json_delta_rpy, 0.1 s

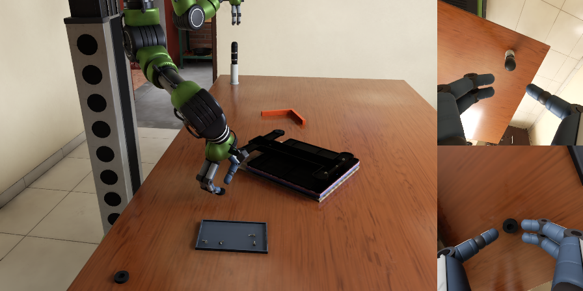R 284 -439 15, -3 -3 -100, -64 -77 4, 34, tips 0 -26 130, 12 25 131, -12 25 131. L 344 604 292, -1 0 -100, -9 100 0, 47, tips 0 33 129, 12 -31 130, -12 -31 130. Base. Camera 302 -1240 511, -2 90 -42, 100 2 -2

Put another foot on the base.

{"right": {"position": {"x": 0.0, "y": 0.0, "z": -2.1}}}
